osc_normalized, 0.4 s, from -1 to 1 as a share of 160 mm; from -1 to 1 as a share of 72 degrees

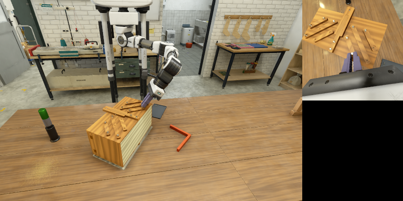R 852 66 963, 0 -57 -82, -100 0 0, 6. Base. Camera 1471 -6 1380, -83 14 -54, 16 99 2

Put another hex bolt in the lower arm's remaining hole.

[-0.006, 0.006, -0.017, 0.000, 0.000, 0.000, 1.00, 0.000, 0.000, 0.000]
